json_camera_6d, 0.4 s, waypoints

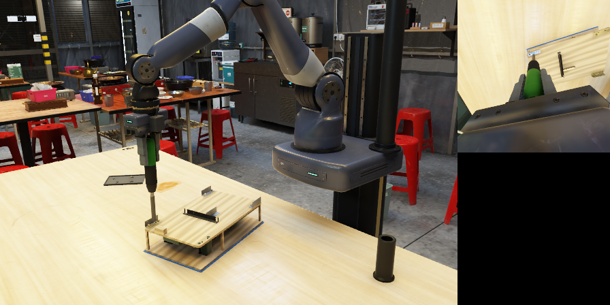R -200 16 1063, 2 96 28, 55 -25 80, 30. Base. Camera 1332, -3 -96 -29
{"arm": {"position": [-0.200, 0.016, 1.063], "rotation": [-0.833, -0.142, 0.535, 0.553, -0.247, 0.796], "gripper": 0.030}, "base": [0.000, 0.000, 0.000]}

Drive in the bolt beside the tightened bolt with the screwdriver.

{"arm": {"position": [-0.207, 0.018, 1.056], "rotation": [-0.833, -0.142, 0.535, 0.553, -0.247, 0.796], "gripper": 0.000}, "base": [0.000, 0.000, 0.000]}
